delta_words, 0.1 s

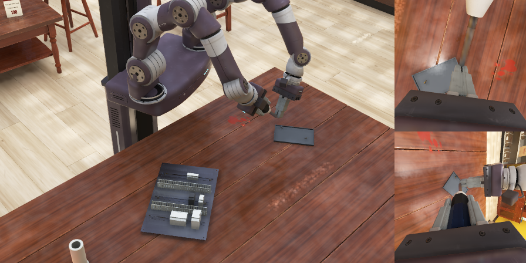R 229 1022 1368, 48 71 51, 48 -70 52, 33. L 306 1117 1453, -28 91 -31, -74 1 68, 2. Base. Camera 1218, 0 64 77, 100 -1 0

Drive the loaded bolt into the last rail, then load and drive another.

R up 2 tipaway 0 close 32 L down 2 tipaway 0 open 11 B500500500
